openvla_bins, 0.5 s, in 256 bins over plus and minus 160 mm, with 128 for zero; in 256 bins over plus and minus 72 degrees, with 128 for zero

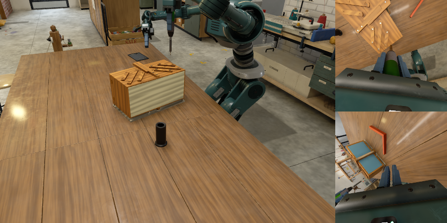R -130 -412 1529, 1 96 -28, 11 28 95, 7. L 13 -385 1113, -1 85 53, 24 -52 82, 31. Base. Camera 1373, 0 -85 -53

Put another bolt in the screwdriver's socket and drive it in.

117 131 156 150 192 118 40 137 155 122 128 128 128 3 128 128 128
